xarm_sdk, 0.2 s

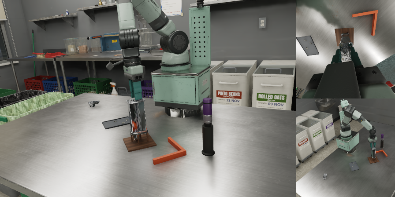R 396 -26 210, 1 3 -100, 58 81 3, 32. Camera 1164 505 480, -81 -50 -29, -50 86 -9
arm.set_servo_cartesian([395.7, -26.1, 209.7, 178.3, -0.6, 144.4])
arm.set_gripper_position(287)

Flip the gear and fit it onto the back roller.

arm.set_servo_cartesian([396.5, -26.8, 215.0, 178.3, -3.5, 142.9])
arm.set_gripper_position(314)
